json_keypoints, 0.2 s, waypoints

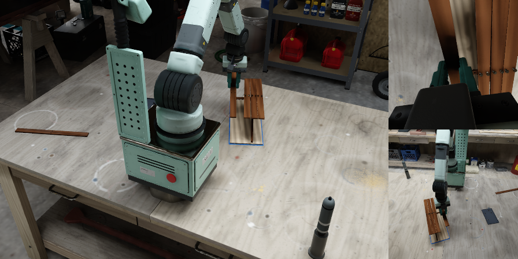R 483 -18 158, 8 4 -100, 38 -93 0, 23. Camera -927 -554 1003, 72 37 -58, 45 -89 -1
{"arm": {"points": [472.8, -23.0, 277.6, 474.8, 1.6, 158.2, 491.1, -38.4, 158.0]}}

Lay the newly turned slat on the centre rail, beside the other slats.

{"arm": {"points": [475.2, -26.0, 275.6, 481.5, -12.1, 156.2, 489.1, -30.7, 156.1]}}
